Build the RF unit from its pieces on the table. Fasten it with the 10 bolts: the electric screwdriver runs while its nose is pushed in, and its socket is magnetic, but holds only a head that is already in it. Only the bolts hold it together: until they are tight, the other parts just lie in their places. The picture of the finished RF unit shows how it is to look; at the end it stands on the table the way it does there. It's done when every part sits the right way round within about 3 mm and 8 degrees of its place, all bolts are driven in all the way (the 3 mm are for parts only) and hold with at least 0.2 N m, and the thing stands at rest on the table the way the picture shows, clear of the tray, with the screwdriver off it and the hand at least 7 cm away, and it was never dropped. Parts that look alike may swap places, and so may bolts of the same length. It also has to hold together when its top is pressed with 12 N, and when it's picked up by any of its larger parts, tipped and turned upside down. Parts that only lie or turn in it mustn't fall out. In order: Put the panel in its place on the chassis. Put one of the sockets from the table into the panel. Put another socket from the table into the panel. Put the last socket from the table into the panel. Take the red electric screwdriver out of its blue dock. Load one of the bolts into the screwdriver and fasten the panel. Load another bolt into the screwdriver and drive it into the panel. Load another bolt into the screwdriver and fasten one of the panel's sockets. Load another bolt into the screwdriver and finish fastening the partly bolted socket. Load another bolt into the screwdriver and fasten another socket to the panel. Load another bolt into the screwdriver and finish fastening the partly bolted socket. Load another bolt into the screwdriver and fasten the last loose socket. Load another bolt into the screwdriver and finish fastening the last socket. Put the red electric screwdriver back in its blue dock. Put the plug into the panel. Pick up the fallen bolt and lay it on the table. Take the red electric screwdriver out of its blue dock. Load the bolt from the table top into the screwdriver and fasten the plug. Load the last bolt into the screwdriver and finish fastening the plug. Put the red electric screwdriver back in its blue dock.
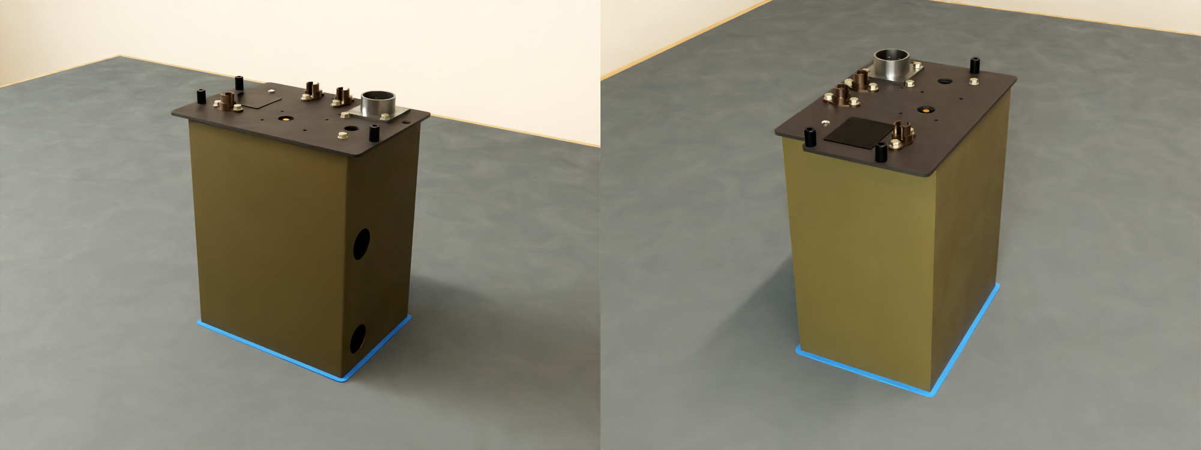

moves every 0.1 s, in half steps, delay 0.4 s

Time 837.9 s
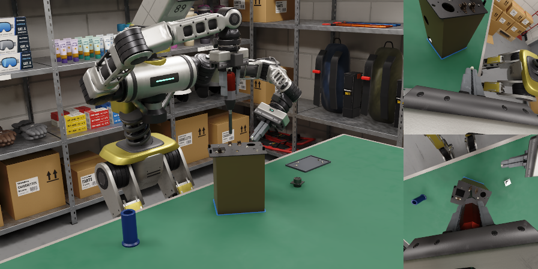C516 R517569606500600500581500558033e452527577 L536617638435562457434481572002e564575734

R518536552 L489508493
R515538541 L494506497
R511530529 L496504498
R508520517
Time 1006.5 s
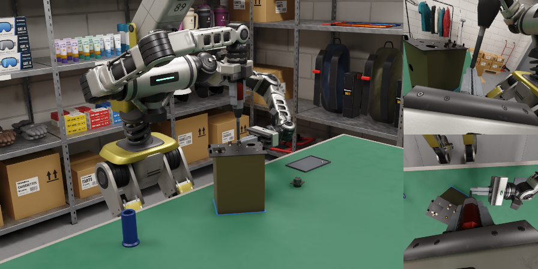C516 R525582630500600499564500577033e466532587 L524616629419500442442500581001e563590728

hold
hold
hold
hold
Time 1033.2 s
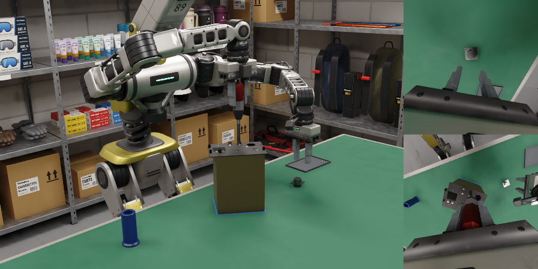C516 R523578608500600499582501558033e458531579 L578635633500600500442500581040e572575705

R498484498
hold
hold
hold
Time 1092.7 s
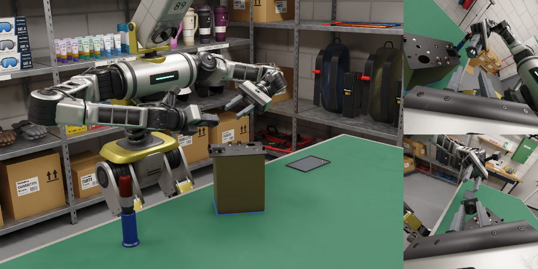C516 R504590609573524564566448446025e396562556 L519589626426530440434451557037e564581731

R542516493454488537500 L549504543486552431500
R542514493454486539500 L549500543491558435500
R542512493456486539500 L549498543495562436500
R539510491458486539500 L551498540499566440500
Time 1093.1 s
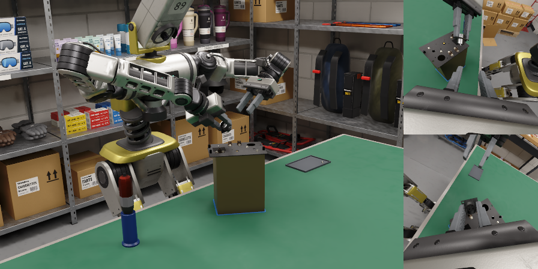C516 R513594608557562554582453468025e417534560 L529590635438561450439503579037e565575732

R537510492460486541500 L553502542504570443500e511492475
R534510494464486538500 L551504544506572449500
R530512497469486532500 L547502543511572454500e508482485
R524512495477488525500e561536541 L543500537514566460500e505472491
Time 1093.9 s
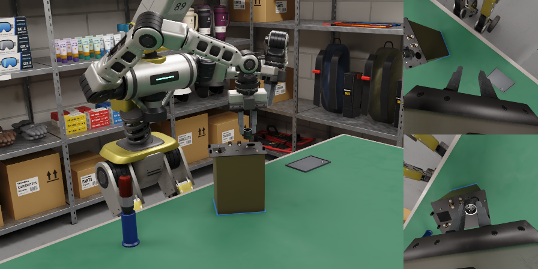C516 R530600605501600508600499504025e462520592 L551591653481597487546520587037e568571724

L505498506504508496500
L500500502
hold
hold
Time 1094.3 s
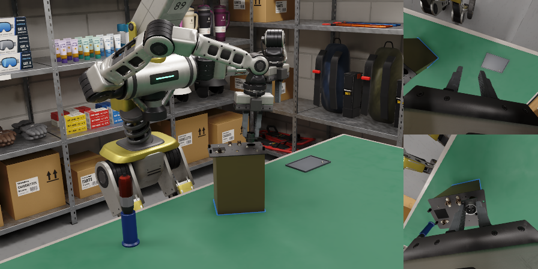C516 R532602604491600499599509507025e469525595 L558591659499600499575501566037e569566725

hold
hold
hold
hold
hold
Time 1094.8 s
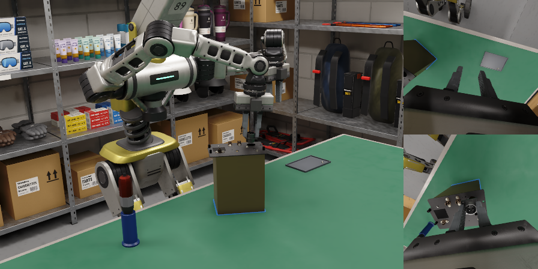C516 R532602604491600499599509507025e468526595 L558591659500600500576500565037e568565725

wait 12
R500504500e501506494
R500510502500502500500
R500512502e501512488
R500510502500502500500
R500506500e499512488
R500504500
R500504500e499512488
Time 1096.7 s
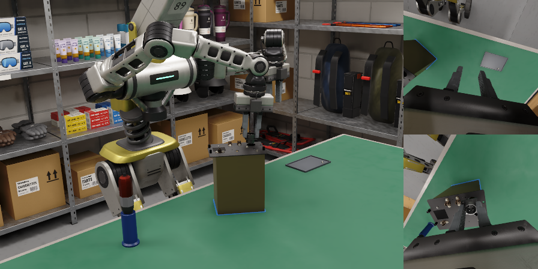C516 R532603604491600499599509507025e469527594 L558591659500600500576500565037e568565725

hold
R502502500
R504502500
hold
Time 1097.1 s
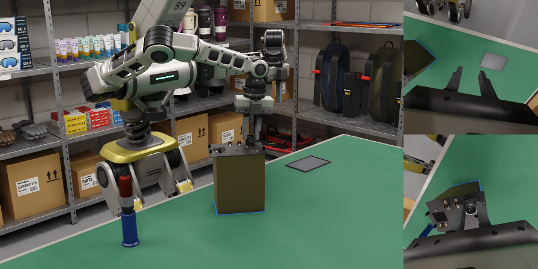C516 R532605604491600499599509506025e469529592 L558591660500600500576500565037e568565725

R504502502
R504502502
R504502500
R504502500
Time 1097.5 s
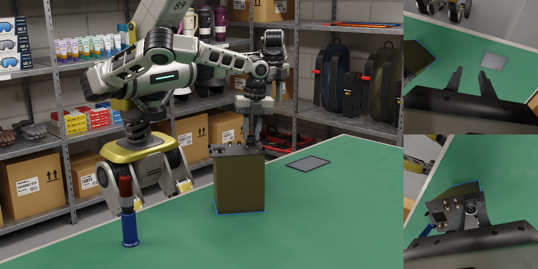C516 R532605604491600499599509506025e469531591 L558591659500600500576500565037e568564725

R506502499
hold
R506502501502500496500
R506502501501500492500
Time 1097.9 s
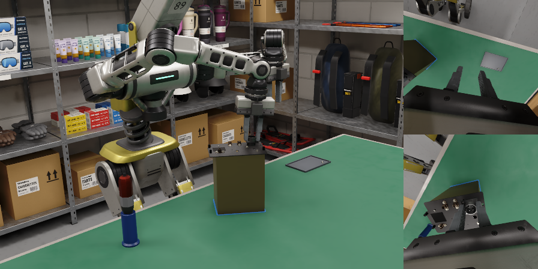C516 R533605604491600499599509506025e470531591 L558591659500600500576500565037e568564725

R506500501501500490500
R504500502501500488500
R504500500501500488500
R502500500501500490500
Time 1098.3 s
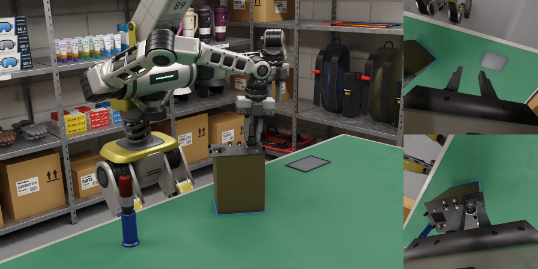C516 R533606604490600500599510506025e470532591 L558590659500600500576500565037e568564725

R500500500
R500500500502500496500
hold
hold
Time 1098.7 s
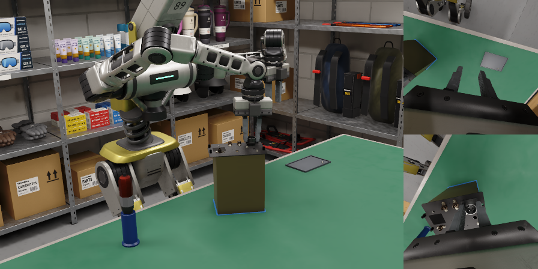C516 R533606604497600500600503506025e467529589 L558591659500600500576500565037e568564725

R502500500
hold
hold
hold
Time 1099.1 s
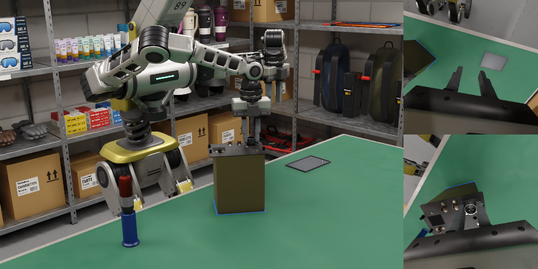C516 R532606604500600500600500506025e466529588 L558591659500600500576500565037e568565725

hold
R502504500
R502506500
R502510500
R502512502
R502510502
R502506500
R502504502
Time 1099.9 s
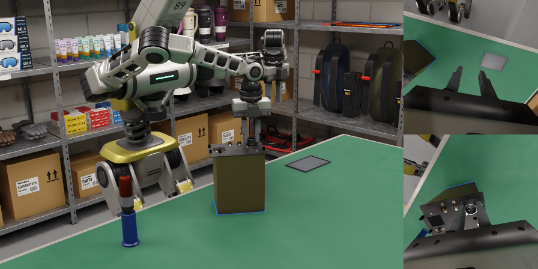C516 R532607604500600500600500506025e466529588 L558591659500600500576500565037e568564725

R502504502
hold
hold
hold
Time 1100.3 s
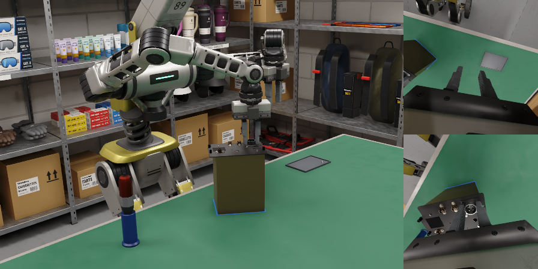C516 R532608604500600500600500506025e466530588 L558590659500600500576500565037e568564725

hold
hold
hold
hold
R502504502500500500514
R502502502500500500510
R500500500
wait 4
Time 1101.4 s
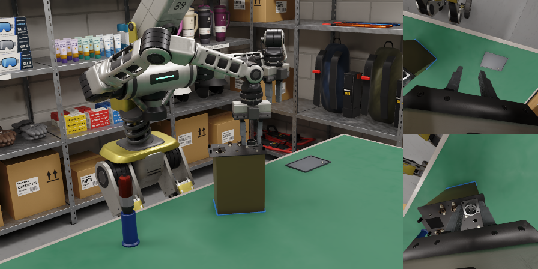C516 R532608605499600500600501506037e467530588 L558591659500600500576500565037e568565725

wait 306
R500496500
R498490502
R496482500
R494476499
R483470492500496498500
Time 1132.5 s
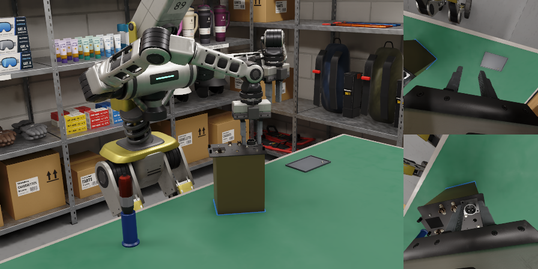C516 R533608604500600500600500506035e466530588 L558591659500600500576500565037e568564725

R468468484500492500500
R453472473500490500500
R440478469500488500500
R427484462500484500500
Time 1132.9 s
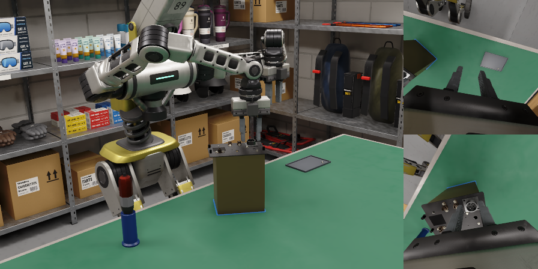C516 R532606605500600500600500506035e465528588 L558591659500600500576500565037e568564725

R417490457500482502500e421478461
R411492458500482502500
R409492458500480502500
R409492458500480500500
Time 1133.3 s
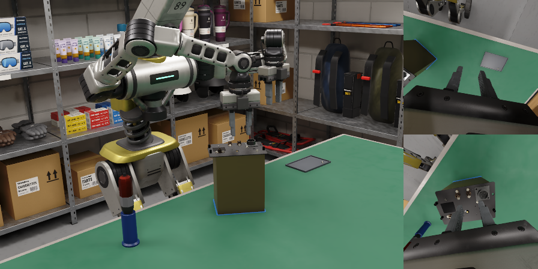C516 R522599599501600500599499513035e455523582 L558591659500600500576500565037e568564725

R408492456500482500500e404498473
R408492456498482502500
R413490458498480502500
R411490460500480502500
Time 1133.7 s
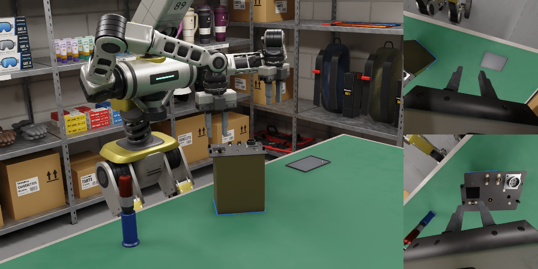C516 R504597591500600500596500527035e437519573 L558591660500600500576500565037e568565725

R409490458500482502500
R409488458500482502500
R412488456498482502500e401550497
R413490458498482502500
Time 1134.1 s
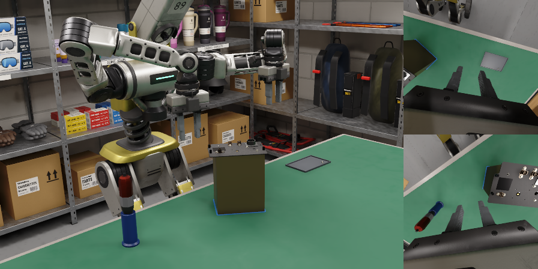C516 R486595582501600500592500539035e415521567 L558591659500600500576500565037e568565725

R415490459500482502500e412564506
R423490464500484502500
R436494469498488502500
R455496479498492502500
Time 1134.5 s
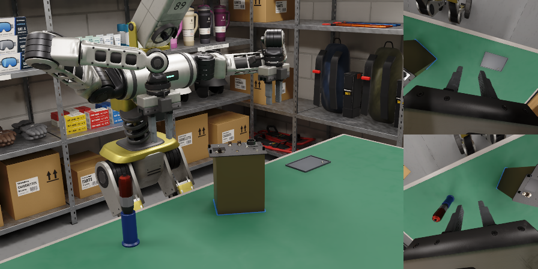C516 R465592573501600500585500553035e393529566 L558591660500600500576500565037e568565725

R470498485500494502500
R485498492
hold
R500500500
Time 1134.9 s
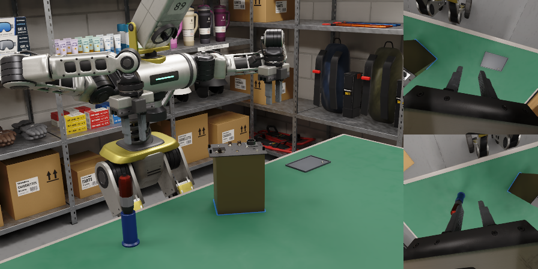C516 R448591565501600500578500563035e376542568 L558591659500600500576500565037e568565725

hold
hold
hold
hold
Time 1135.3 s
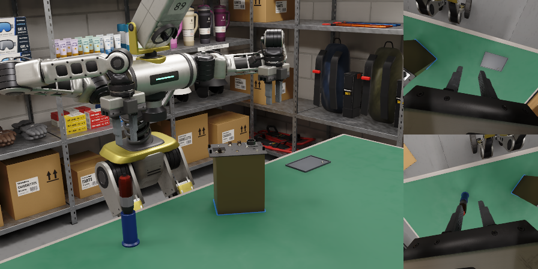C516 R444590563500600500576500565035e373545569 L558591659500600500576500565037e569565725

hold
B494500500
B483500500
L498498502 B470500500
B458500500
B448500500
B441500500
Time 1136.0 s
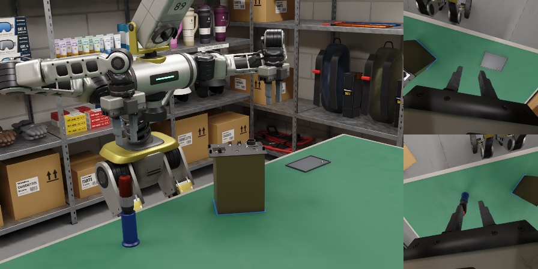C516 R444590563500600500576500565035e372545569 L558591660500600500576500565037e568565725

B437500499
B436500499
B438500500
B442500500
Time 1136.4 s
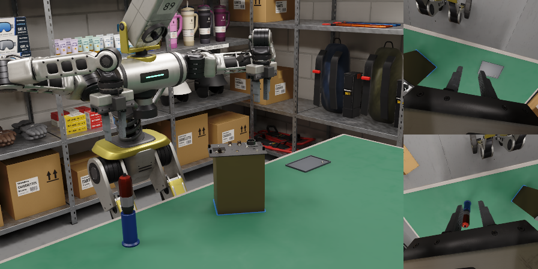C516 R433590576500600500576500565035e362544582 L547591672500600500576500565037e557565738

B449500500
B459500500
B471500500
B483500500
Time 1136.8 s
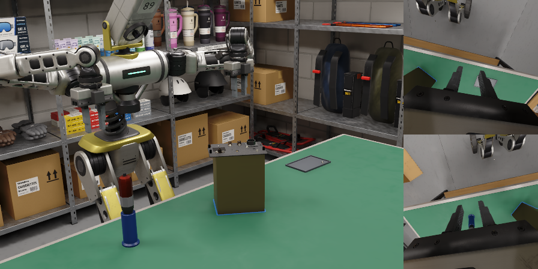C516 R417590595500600500576500565035e344545603 L531590691500600500576500565037e539565759

hold
hold
hold
hold
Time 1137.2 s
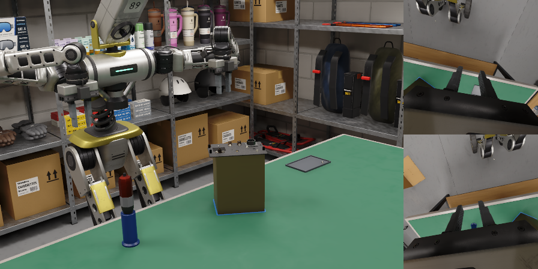C516 R403590612500600500576500565035e332545617 L517590708501600500576500565037e527565773

hold
hold
hold
hold
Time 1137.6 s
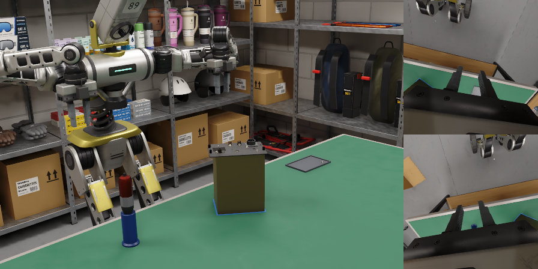C516 R402590612500600500576500565035e331545618 L516591708500600500576500565037e527565774

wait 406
R500500500500500500485
R502506502
R507516505500500500489
R513532511502500502500
R520546514
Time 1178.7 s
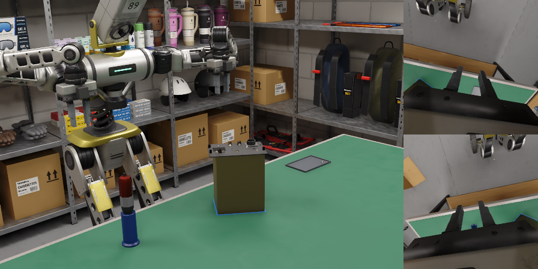C516 R402590613500600500576500565035e331545618 L516590709500600500576500565037e526565774

R527562521502500502500
R533576528504500504500e541506475
R536584534504500504500
R534588534504500504500
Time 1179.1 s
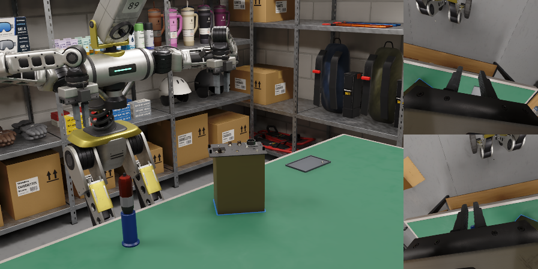C516 R403594614499600500576500565014e332544618 L516590709500600500576500565037e526565774

R532588535504500502500
R532586535504500502500
R532586537504500504500e568532474
R533586541504500504500
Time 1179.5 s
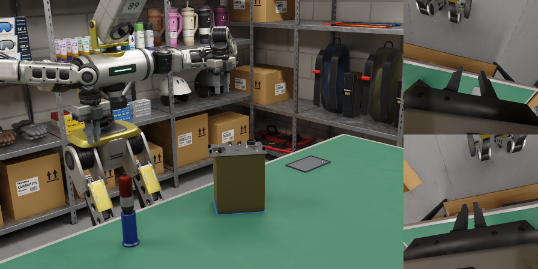C516 R409607619497600503576501565014e341545613 L516591709500600500576500565037e527565774

R531588543504500502500
R528588547504500502500
R524588548504500504500
R524588548504500504500
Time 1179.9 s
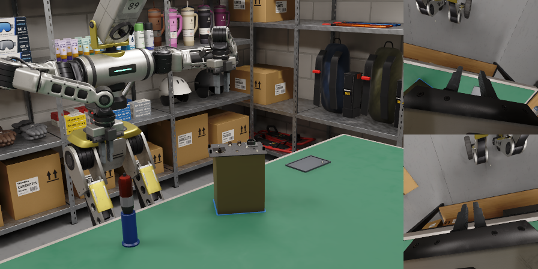C516 R417629627494600506576501565014e355549607 L516591709500600500576500565037e527565774

R522586548504500502500e571550502
R518582548504500502500 Le498496502
R515582547504500502500
R517584546504500502500
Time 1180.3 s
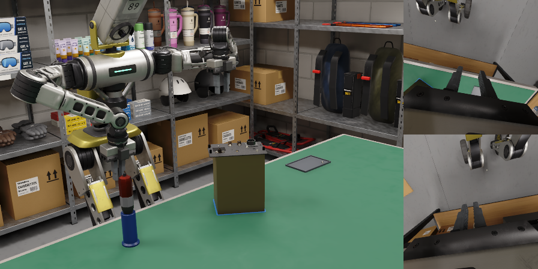C516 R423648637491599510576501565014e372559604 L516590709500600500576500565037e527565774

R514586551504500504500
R512582555
R510580555502500502500e536576534
R512580551504500504500e520584538
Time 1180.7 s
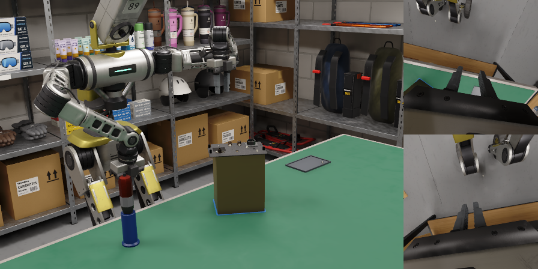C516 R427664646489599512576500565014e386570605 L516590709500600500576500565037e527565774

R511578545
R509576541502500502500
R506570534
R503564524502500500500
